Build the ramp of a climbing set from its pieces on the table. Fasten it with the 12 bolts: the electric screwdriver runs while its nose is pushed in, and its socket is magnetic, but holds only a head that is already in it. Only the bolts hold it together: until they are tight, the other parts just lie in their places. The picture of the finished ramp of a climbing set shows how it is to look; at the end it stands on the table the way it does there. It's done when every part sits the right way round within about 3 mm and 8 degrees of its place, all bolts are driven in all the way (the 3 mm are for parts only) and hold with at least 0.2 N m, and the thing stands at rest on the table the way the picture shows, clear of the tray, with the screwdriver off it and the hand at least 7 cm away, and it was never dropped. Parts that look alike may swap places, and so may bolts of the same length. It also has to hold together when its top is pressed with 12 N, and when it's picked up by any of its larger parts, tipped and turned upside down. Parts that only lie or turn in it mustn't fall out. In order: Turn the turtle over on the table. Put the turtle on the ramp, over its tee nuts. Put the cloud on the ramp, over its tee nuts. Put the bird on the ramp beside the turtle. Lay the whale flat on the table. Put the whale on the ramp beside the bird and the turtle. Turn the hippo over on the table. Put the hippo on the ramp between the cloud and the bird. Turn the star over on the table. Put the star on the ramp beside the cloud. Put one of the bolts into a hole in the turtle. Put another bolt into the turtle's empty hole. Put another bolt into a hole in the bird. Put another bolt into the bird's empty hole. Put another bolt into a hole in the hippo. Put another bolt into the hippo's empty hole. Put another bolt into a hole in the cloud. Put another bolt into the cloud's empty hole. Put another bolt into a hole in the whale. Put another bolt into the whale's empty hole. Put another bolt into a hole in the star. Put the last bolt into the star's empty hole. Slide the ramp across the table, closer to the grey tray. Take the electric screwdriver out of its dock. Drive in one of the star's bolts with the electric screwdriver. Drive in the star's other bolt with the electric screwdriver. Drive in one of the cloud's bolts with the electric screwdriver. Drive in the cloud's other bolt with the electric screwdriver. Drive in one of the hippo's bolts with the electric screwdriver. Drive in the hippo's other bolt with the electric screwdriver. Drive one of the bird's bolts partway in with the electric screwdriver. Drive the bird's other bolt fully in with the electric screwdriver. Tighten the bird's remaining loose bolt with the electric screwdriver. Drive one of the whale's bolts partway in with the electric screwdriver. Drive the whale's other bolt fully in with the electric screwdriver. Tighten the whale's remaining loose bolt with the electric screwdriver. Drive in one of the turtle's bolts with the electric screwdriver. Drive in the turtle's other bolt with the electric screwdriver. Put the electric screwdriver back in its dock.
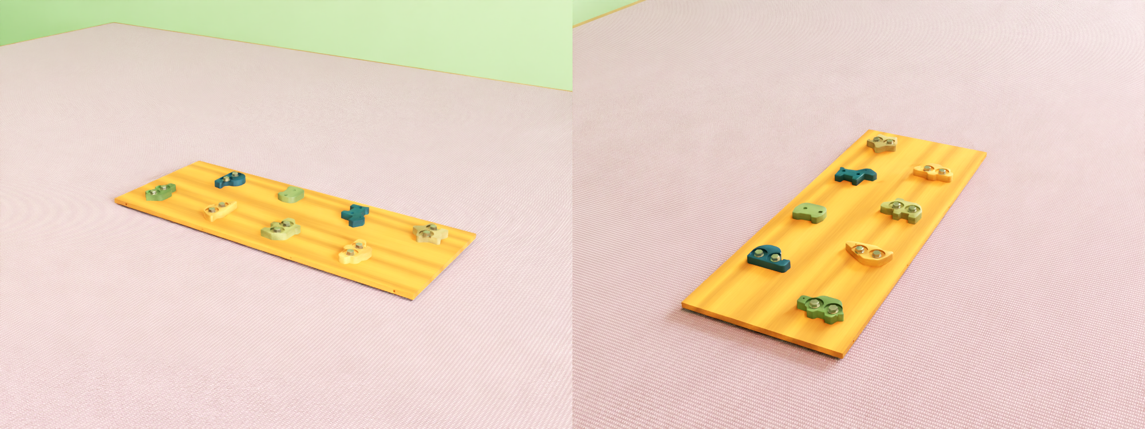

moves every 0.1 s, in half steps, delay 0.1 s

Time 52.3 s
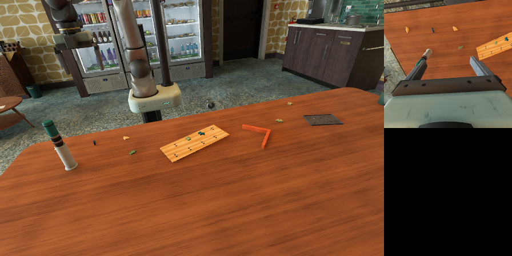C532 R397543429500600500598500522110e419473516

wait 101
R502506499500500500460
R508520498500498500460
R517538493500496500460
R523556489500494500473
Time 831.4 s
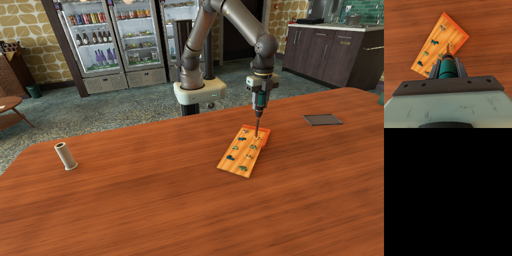C532 R563592425501600498597499523033e524493498

R501506502500500500500
R503502501500494500500
R505500501500492500500
R506500503500492500500
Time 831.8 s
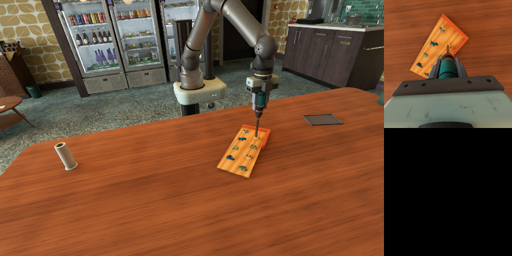C532 R563593426501600498597499523033e524493498

R504500502500482500500
R503500501500464500500
R501500502502446499500
R501498502502430499500
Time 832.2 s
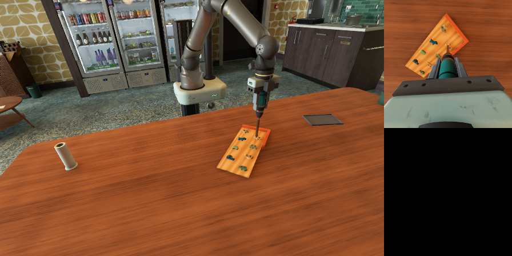C532 R564593427501600498594500535033e524493498

R501496502502420499500
R501496502502418499500
R500498500502418499500
R500498500502418499500
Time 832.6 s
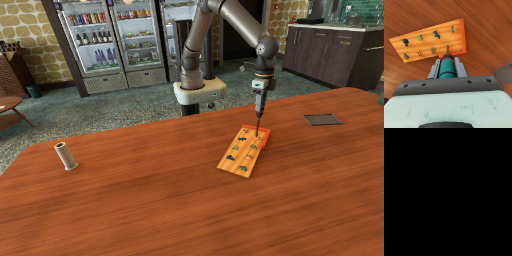C532 R564593427501600499556500583033e520493495

R501500502501418497500
R499500503501418497500
R501500502501418497500
R500498500502420499500e487504489
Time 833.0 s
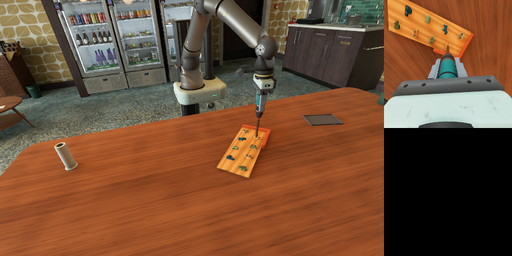C532 R564593427501600500496500600033e515494492

R500498500501432497500
R501498502501456497500
R498498501502480499500
R497498499502492499500
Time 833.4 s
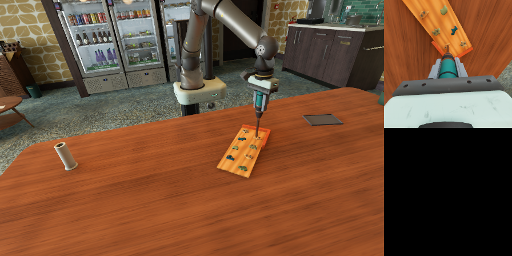C532 R564593427501600501449500586033e513495490

hold
R500500500
hold
hold
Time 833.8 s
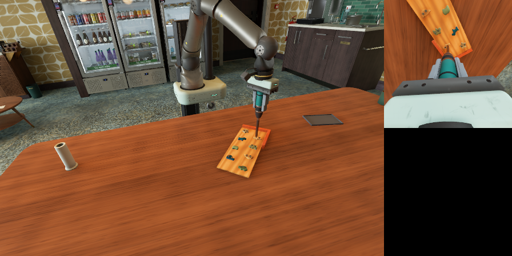C532 R564593427502600502446500584033e512495490

hold
hold
hold
hold
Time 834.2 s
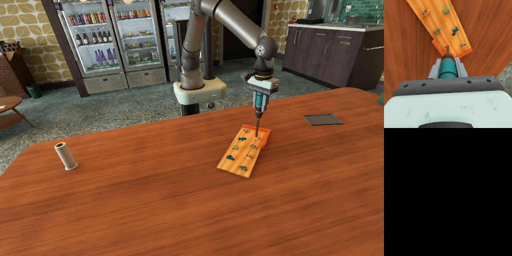C532 R564593427502600502446499584033e512495490

hold
hold
hold
hold
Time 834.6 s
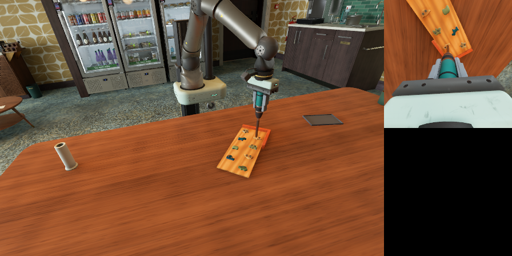C532 R564593427502600502446499584033e512495490

hold
hold
hold
hold
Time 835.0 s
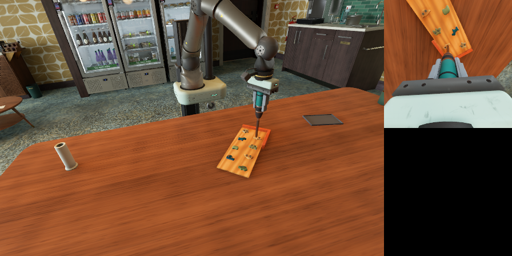C532 R564593427502600502446499584033e512495490

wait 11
R499502503
R499504503
R498506501
R500508500
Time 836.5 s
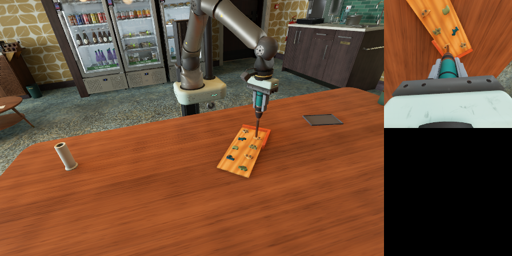C532 R563593427502600501446500584033e512495490

R500508500
R501508502501502502500
hold
hold
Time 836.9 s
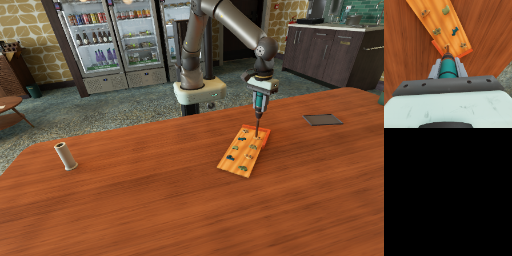C532 R564594427501600501447500585033e512495490

R498508501502500499500
hold
hold
hold
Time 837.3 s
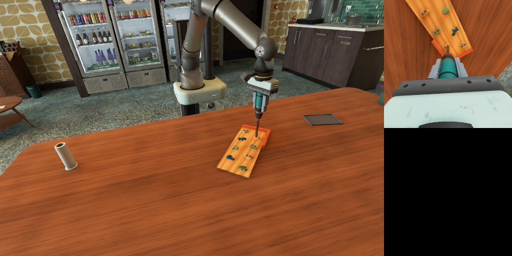C532 R564594427502600501447500585033e512495490

R501508502
hold
R499510503
R498510501
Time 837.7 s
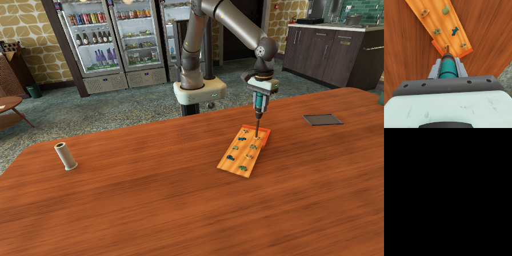C532 R564594427501600501447500585033e513495490

R500512500
R500514500
R501514502
R500514500
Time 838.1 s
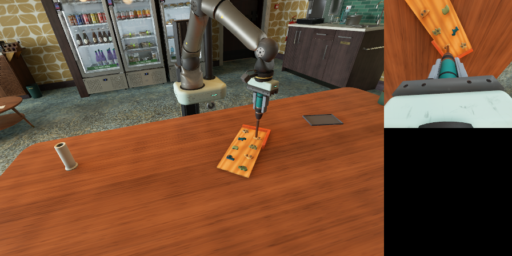C532 R564595427501600502447499585033e513496489

R500516500
R500518500
R498520501
R498522501
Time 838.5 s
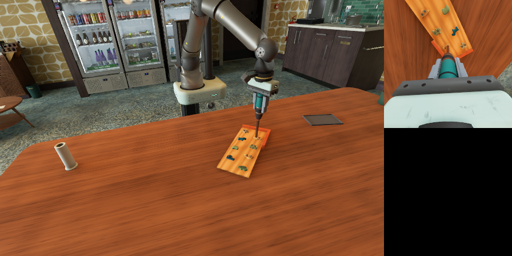C532 R564595427501600502447499585033e513496489

R500524500
R500524500
hold
hold
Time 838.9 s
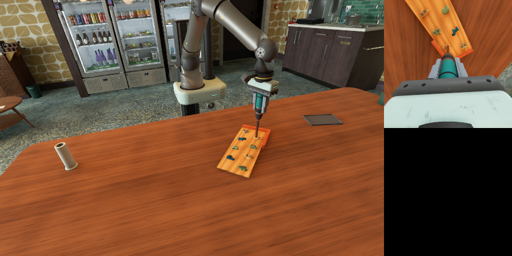C532 R564595426501600502447499585033e513496489

hold
hold
hold
hold
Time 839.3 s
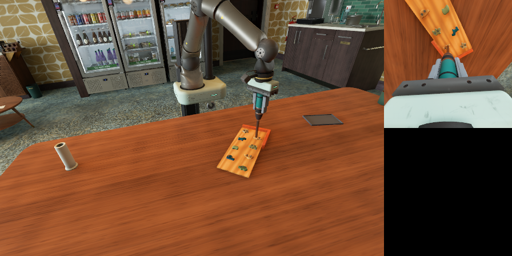C532 R564595427501600502447499585033e513496489

hold
hold
hold
hold
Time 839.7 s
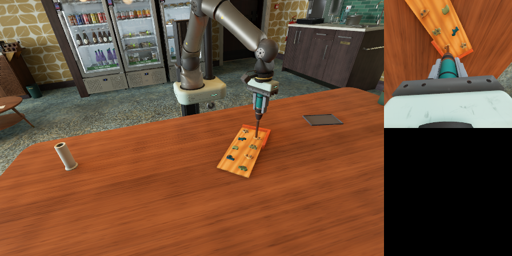C532 R564595427501600502447499585033e513496489

hold
hold
hold
hold
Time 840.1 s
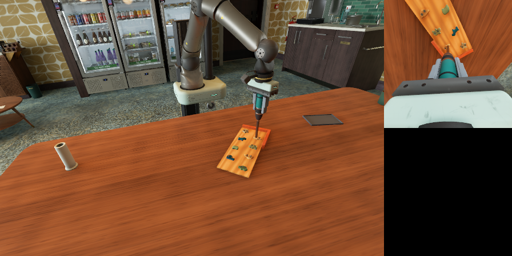C532 R564596427501600502447499585033e513496489

hold
hold
hold
hold
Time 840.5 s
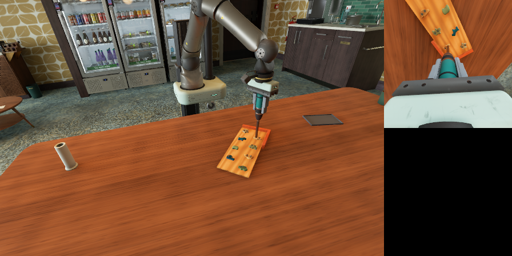C532 R564596427501600502446499584033e513496489

hold
hold
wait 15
R500518500
R500512500
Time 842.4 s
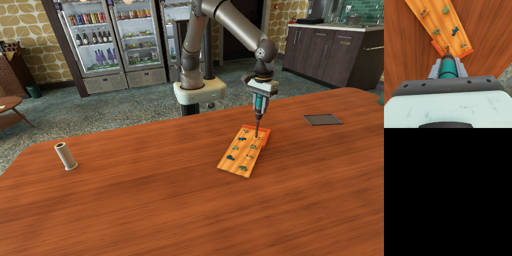C532 R564596427501600502447499585033e513496489

R500506500
R500502500
R499498498503502498500
R492500486512502493500
